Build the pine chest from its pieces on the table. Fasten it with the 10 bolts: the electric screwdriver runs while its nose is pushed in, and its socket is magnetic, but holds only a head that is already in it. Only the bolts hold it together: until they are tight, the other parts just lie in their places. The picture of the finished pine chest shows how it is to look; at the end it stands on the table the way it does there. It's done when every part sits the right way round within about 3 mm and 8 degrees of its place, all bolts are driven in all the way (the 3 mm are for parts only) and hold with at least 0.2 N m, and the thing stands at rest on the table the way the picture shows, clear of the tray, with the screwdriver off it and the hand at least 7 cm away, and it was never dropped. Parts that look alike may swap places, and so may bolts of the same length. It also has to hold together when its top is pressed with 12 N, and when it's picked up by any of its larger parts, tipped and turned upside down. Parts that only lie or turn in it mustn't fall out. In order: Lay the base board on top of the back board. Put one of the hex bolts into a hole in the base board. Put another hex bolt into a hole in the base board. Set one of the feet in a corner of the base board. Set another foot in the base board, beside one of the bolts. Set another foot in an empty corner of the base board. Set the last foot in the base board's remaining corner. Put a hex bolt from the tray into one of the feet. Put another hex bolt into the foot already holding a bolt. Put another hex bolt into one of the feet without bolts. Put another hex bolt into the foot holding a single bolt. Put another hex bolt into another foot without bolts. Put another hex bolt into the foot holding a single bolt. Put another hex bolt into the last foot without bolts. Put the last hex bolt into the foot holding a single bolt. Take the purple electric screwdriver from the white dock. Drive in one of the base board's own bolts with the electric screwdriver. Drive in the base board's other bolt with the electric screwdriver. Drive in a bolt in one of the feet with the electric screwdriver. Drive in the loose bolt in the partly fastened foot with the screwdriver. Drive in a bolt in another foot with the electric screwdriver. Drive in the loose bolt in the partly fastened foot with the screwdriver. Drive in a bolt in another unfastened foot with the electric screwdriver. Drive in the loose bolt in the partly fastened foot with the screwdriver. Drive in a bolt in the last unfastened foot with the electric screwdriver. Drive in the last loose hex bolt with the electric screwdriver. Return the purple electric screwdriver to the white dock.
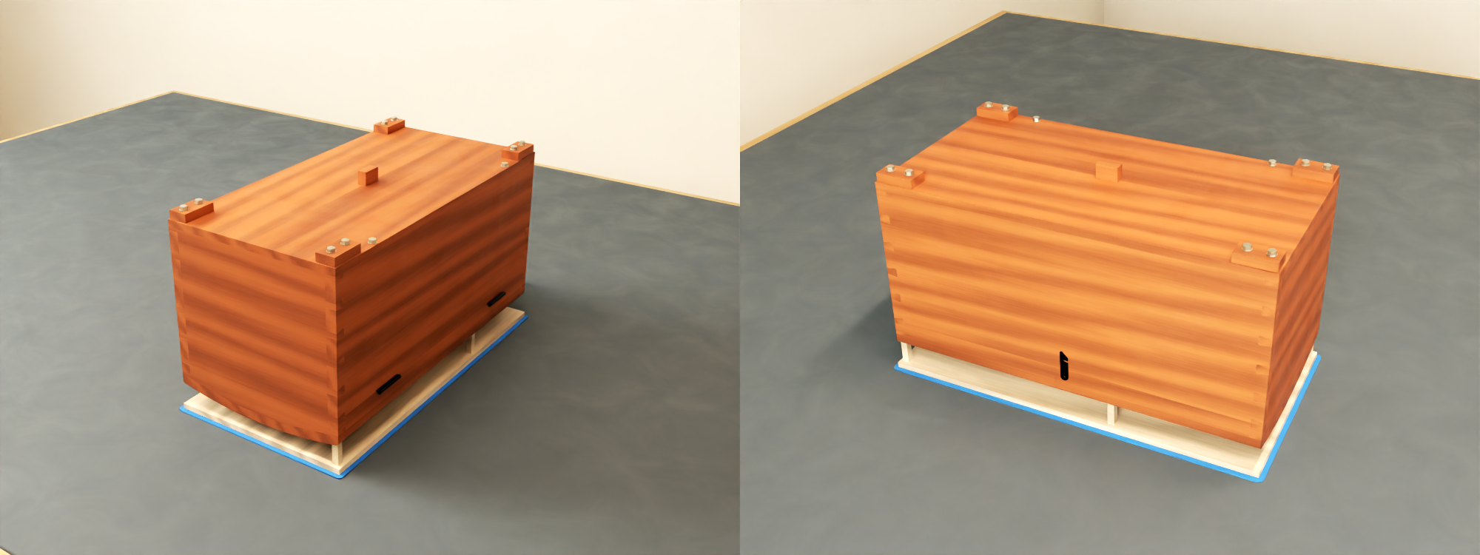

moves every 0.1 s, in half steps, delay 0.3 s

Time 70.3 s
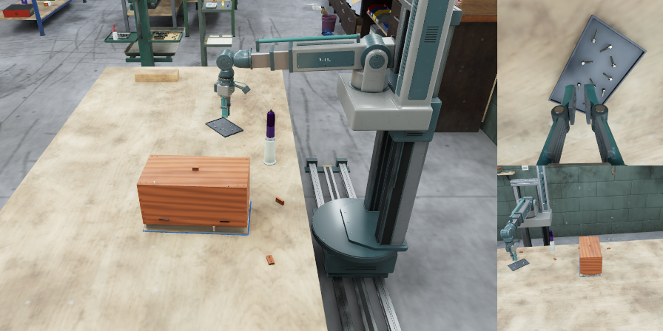C533 R478714677495600494466492406011e503655676

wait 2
R500504500
R502512499
R502524499
R501538498499500498500
R501544498
R499544498
R499536498
R500526500
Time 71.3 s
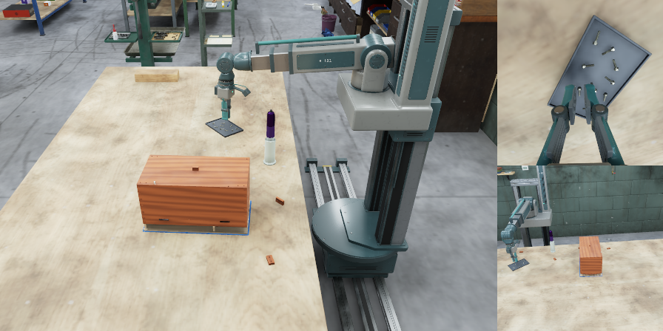C533 R478718677495600494466492406011e503657676

hold
R500508500
hold
hold
R500502500500500500489
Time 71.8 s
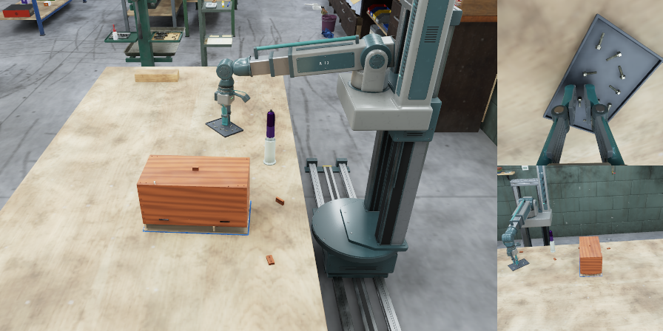C533 R478724677495600494466492406011e502663676

hold
hold
hold
hold
hold
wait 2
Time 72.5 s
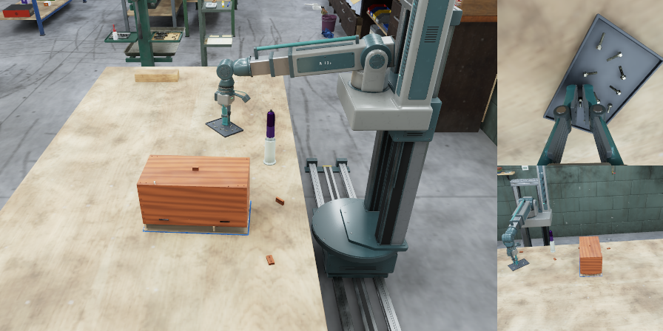C533 R478724677495600494466492406006e502663676

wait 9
R500500500
R500498500
R499490498
R499478496500498500500
R501466481504488501500
R502456462509476502500
R503450431515460500500
R508448402521446500500
R508448379525434501500
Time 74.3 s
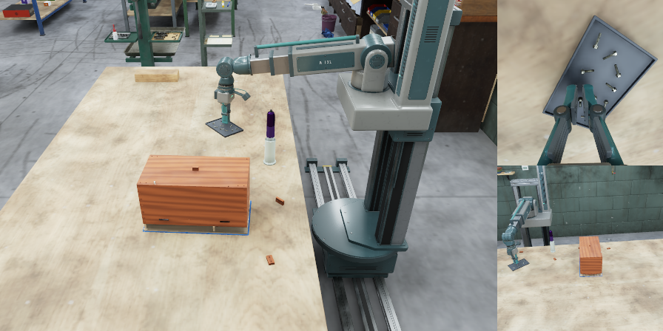C533 R478721675495600494469493405006e502661676

R510450366529428500500
R509450360529424500500
R510450358529424500500
R511450360529426500500
R511450362529426500500
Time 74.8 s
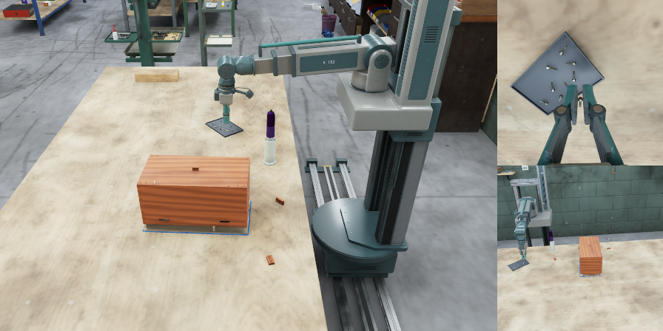C533 R479711656494600508507508401006e504653655

R510450364531428500500
R508448365531430500500
R505448363532432502500
R505450362532434502500
R507452361534436501500
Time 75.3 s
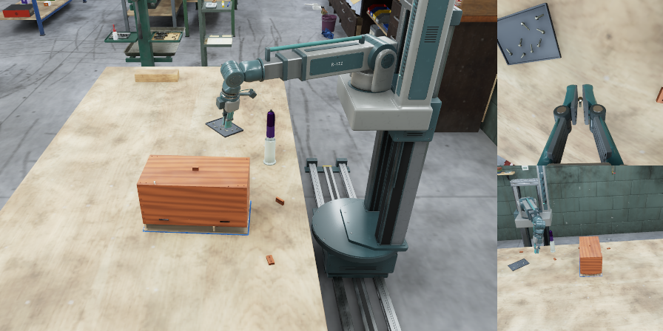C533 R480701629487596524553528419006e509646624

R509448360534438501500
R511448360535440500500
R514448359535442500500
R513452355535446500500
R511452354535448500500
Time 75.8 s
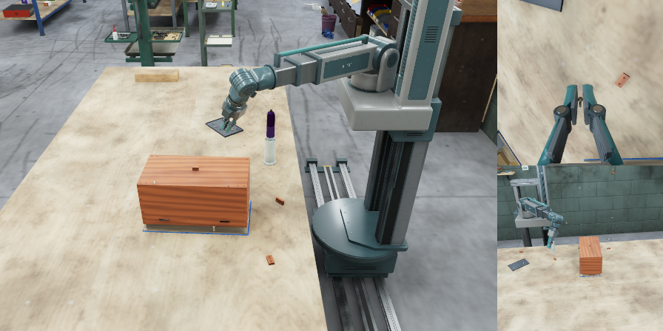C533 R480691603473589536580542457006e516642596

R508452352538450502500
R508452350538452502500
R508452350540454501500
R506450353540456501500
R508454357544458502500
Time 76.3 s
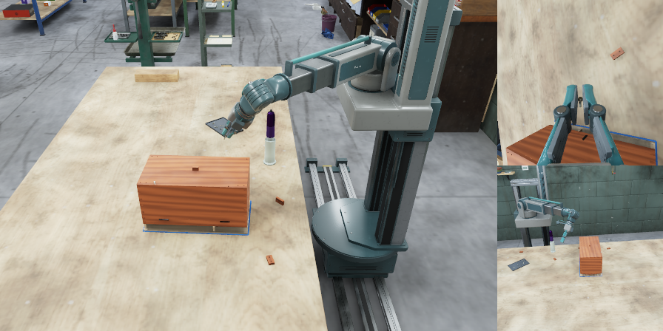C533 R482681575458579545588548499006e524638568

R509464360548458501500
R509478362556460501500
R507490363564462499500
R507498363570464499500
R509502362575466500500
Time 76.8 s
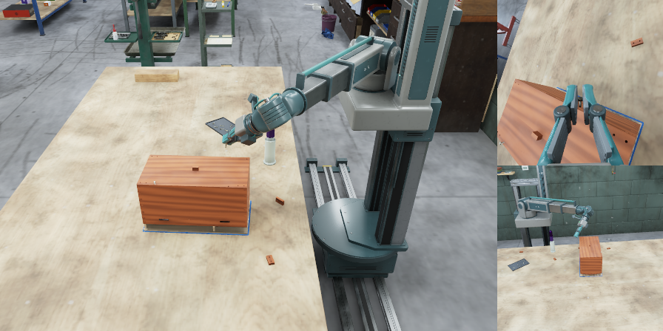C533 R483672547443564551582543537006e531638539

R511500360577470499500
R512500357577474499500
R511504370568480500500
R511510391556486501500
R506520426538492502500
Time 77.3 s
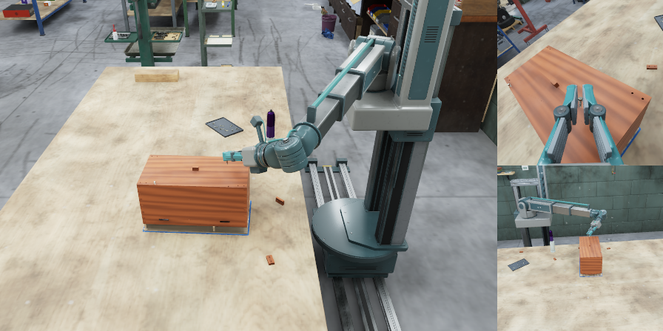C533 R484671520431537561570516569006e537649510

R502526456
R500526479511498501500
R500522492
hold
hold
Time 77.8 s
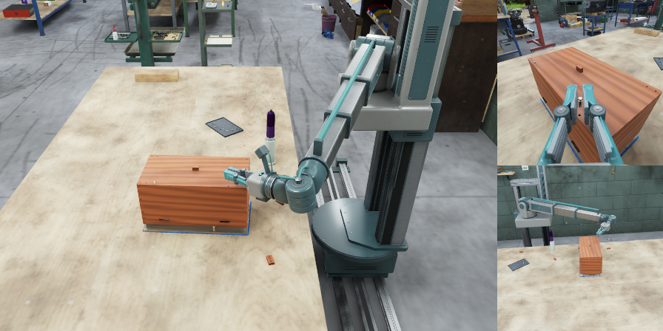C533 R486674502426517565565494576006e540663489

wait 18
R501500502499500498500
R501500504
hold
hold
hold
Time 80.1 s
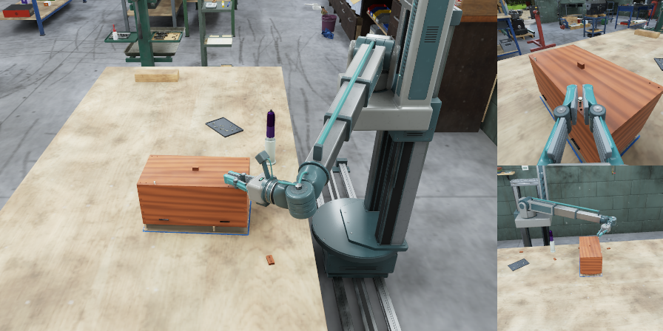C533 R486676502425517565564493576006e540666488

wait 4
R500500500501500504500
R500500500502500506500
R500500500502500506500
hold
hold
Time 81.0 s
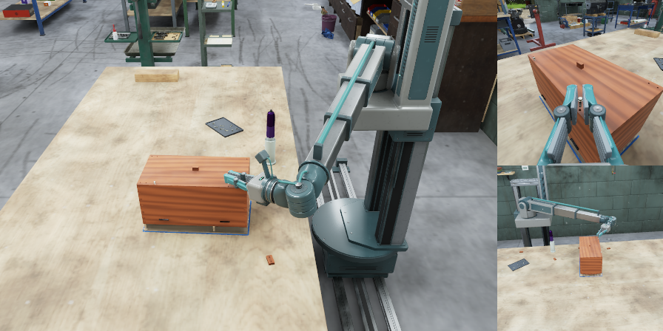C533 R486676502425517565564493576006e540665488

R500500500501500502500
hold
hold
hold
R500502500
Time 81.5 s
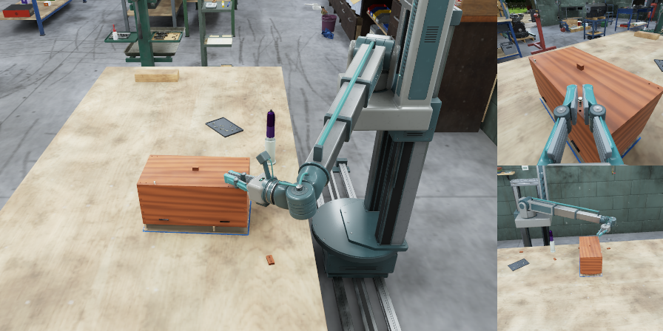C533 R486676502425514565564494576006e540667488

R500508500
R500514500
R500520500
R500522500
R500522500
R500518500
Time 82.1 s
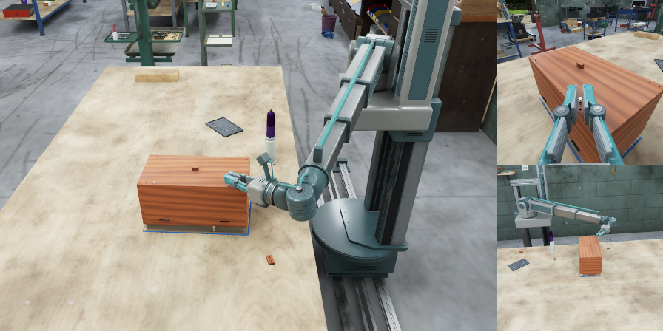C533 R486677502425514565564494576006e541668488

hold
hold
R500502500
hold
hold
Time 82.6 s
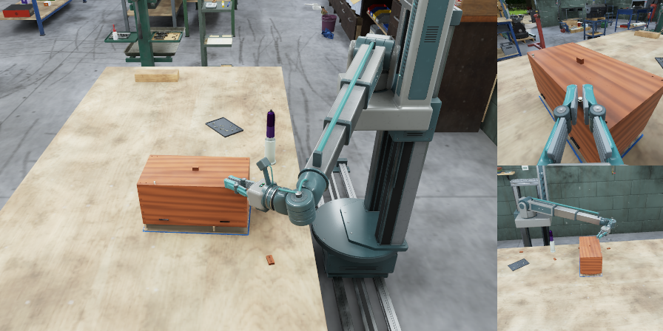C533 R486680502425514565564494576006e540671488

hold
hold
hold
hold
hold
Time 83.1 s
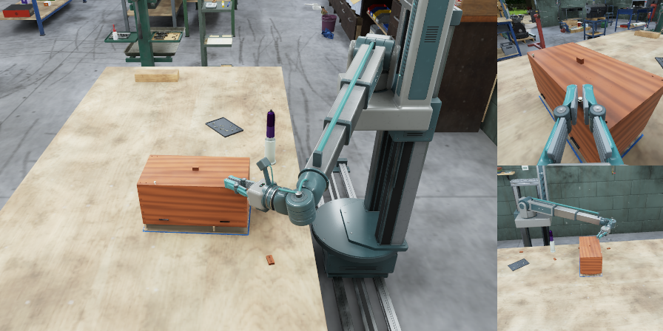C533 R486680502425514565564494576006e541671488

hold
hold
hold
hold
hold
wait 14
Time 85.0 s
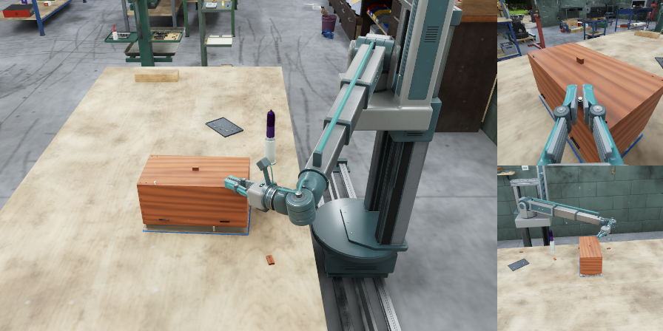C533 R486680502425514565564494576006e541671488

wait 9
R500502500499500498514
R500502500499500498506
hold
R500500500500500500500
hold
hold
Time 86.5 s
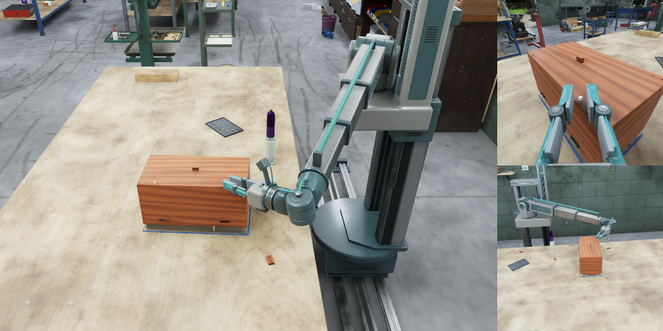C533 R486681502425514565564493576021e541671488

R500498500
R498496501
R498488501
R501480502498500501500
R505474503490498501538
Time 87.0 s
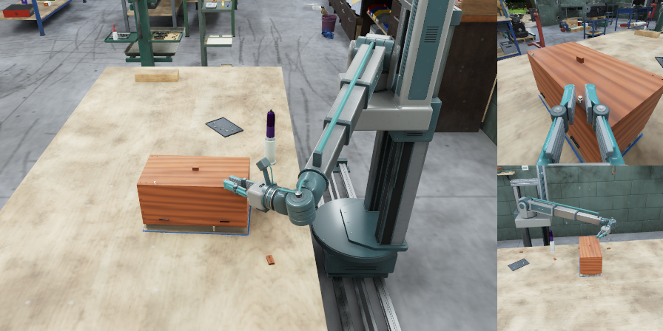C533 R486681502425514565564493576012e540671488

R510472507480496502500
R517474516463494502500
R525476524446492501500
R531478531432492500500
R536480533421494501500
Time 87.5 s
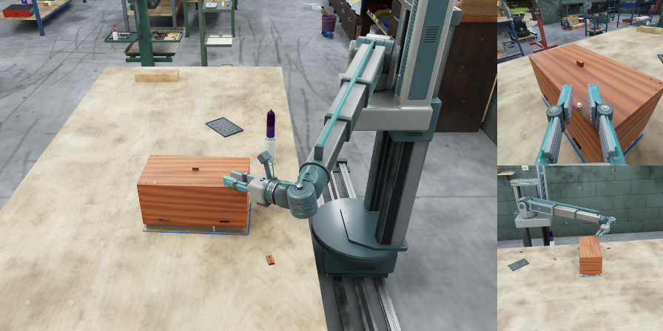C533 R486677503424518563564498577027e541667489

R539484535417498500500
R537488535416502498500
R539496537415506495500
R543508542417510492500
R548522547418514490500
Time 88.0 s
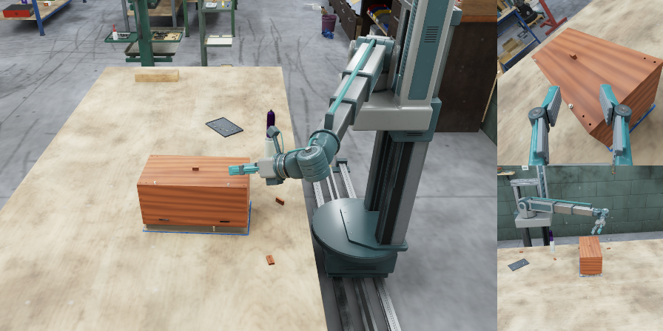C533 R493673509422543545560535572050e548651503

R552540554419518485500
R556552559420522483500
R557562563422526480500
R559566562423530478500
R560566560426532475500
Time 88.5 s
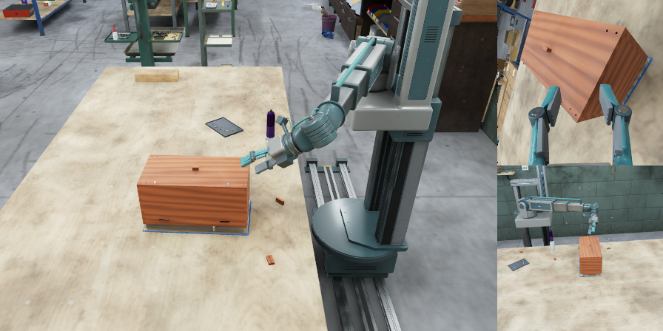C533 R501676518427566521568562539050e555641524

R560562558428536472500
R560560558431540469500
R562558557433542469500
R562560557436546466500
R559562556440548465500
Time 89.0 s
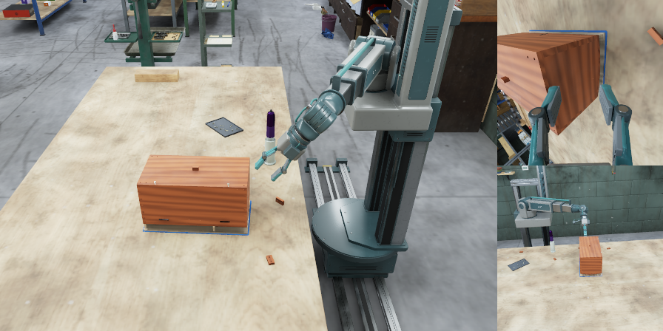C533 R513689529440580497580559492050e560643548

R557562557442550462500
R552560554446548463500
R548552551453546465500
R539540541463540471500
R527528528475528478500
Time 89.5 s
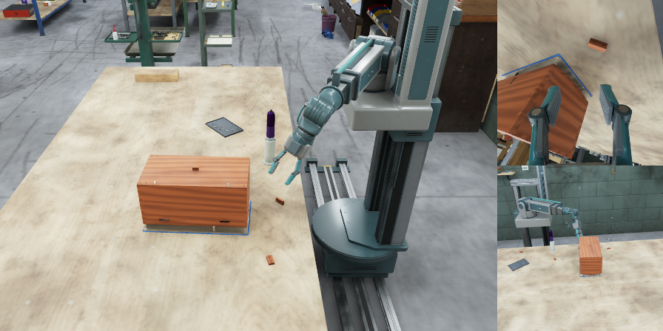C533 R525701540455587478580528447050e564649569

R517518516486518485500
R510510507492510492500
R507504504
hold
hold
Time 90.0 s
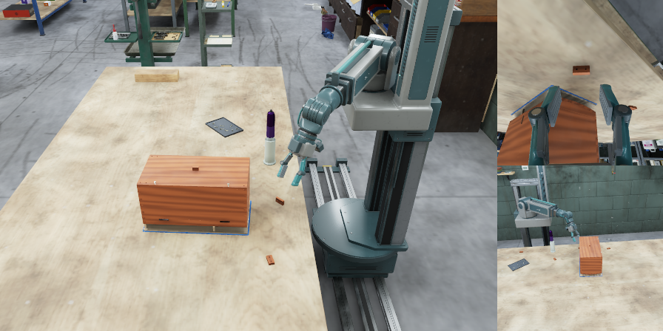C533 R531708547464587468569502428050e566654583

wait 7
R499502498500500500492
R499506498
R496512495500498500500
R492524492500496500500
R487538489500494500500
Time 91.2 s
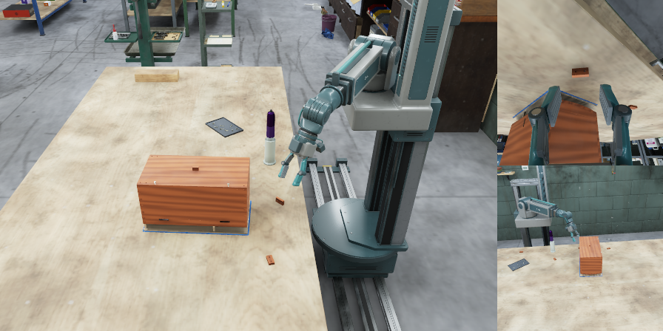C533 R532709547464587467568501427050e566655584

R482552486500492500500
R481560483500490500500
R481556485
R484550488500494500500
R487538491500496500500
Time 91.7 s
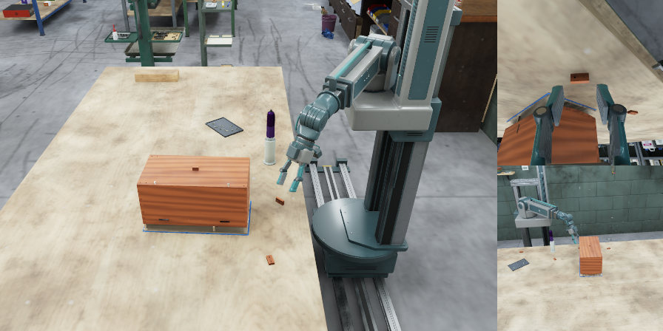C533 R530715545465587466571501429042e564659582

R490528494
R495518497
hold
hold
hold
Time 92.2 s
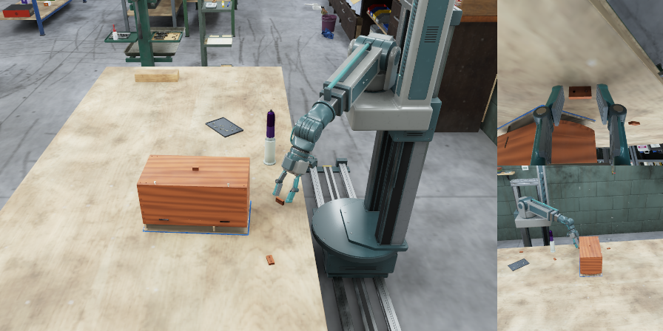C533 R527723543466587465573501432042e561666580

hold
R500500500500500500460
R500500500500500500460
R500500500500500500460
R500500500500500500461
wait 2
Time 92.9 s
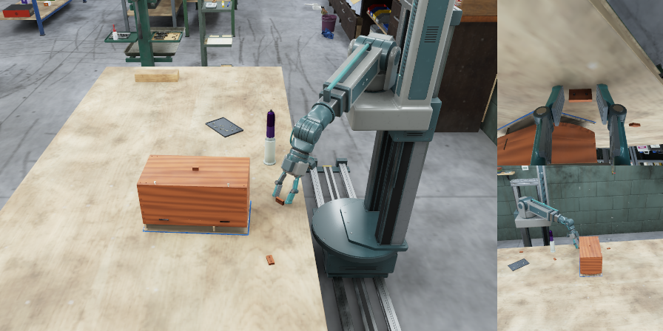C533 R527724543466587465573501432039e561667580

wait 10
R500498500
R498490501
R498478501499502498500
R494464500497506497500
R491452498489514491500
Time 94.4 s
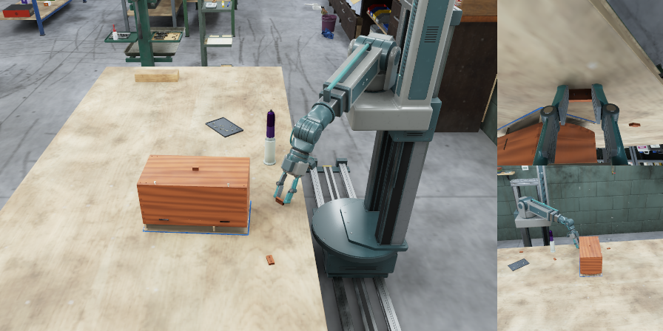C533 R527724543466587465573501432030e561667580

R487442497481526485500
R482436497473540477500
R477432498467550470500
R471432500463556465500
R465430501461558463500
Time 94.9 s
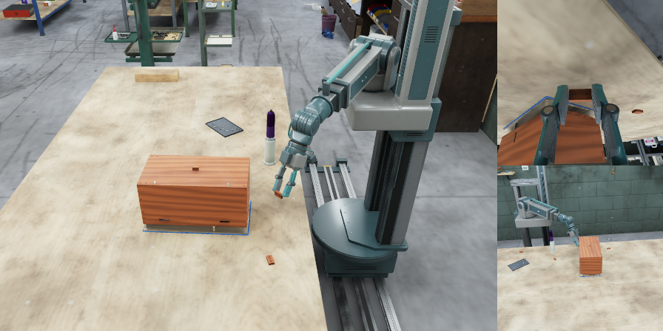C533 R525716543468587462567493426030e559662581

R465430500460560461500
R462428498460560459500
R462428498459558457500
R461428501458556456500
R461426501458556454500
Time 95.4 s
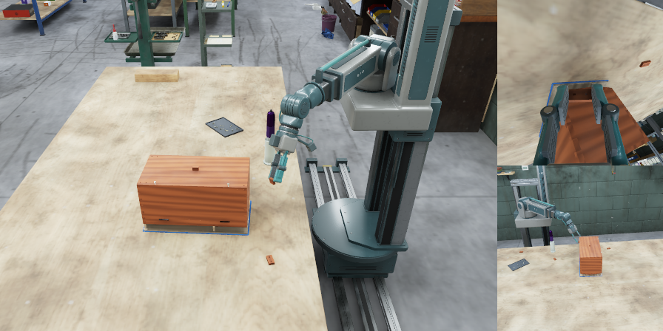C533 R520703543472583452531461413030e552653586

R461424501458556454500
R458424499459554451500
R456424500459552449500
R456426500460550447500
R457432502460548445500
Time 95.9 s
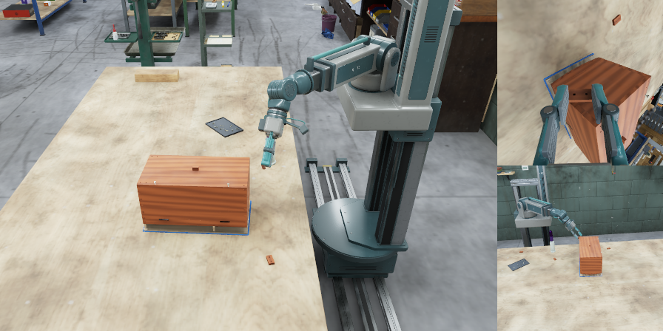C533 R513689543476576440483435425030e544644592

R459442501461546442500
R465456501465544441500
R469474500468542436500
R473486499470540436500
R475494499470538431500
